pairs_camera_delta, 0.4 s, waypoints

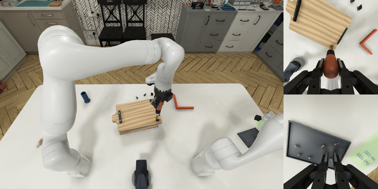R 752 256 815, -1 64 77, 81 -45 38, 12. L 93 49 681, -1 63 77, 76 -50 42, 34. Camera 1581, 0 -63 -77

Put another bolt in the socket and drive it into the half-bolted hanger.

R: position x=+0 y=-1 z=+1 rotation rx=+0.2 ry=-0.1 rz=+0.0 | L: position x=+0 y=-3 z=-3 rotation rx=+0.1 ry=+0.2 rz=-0.1 grip=-34
